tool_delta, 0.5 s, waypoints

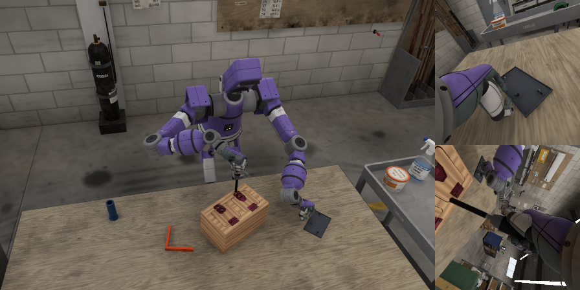R 126 1010 984, 9 33 -94, 99 7 12, 0, tips 65 96 78, 21 30 73, 6 27 62, -11 24 57. L 503 1356 1047, 17 96 -22, -80 1 -60, 7, tips 17 -31 107, 18 -63 107, 7 -43 74, -10 -40 66. Base. Camera 1386, 2 64 77, 100 -3 0

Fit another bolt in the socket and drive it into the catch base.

R500500500500501500500t500499502i500499495m500503498r501502495 L510492528500500501501t500500501i500500500m500500499r500500500 B500500500
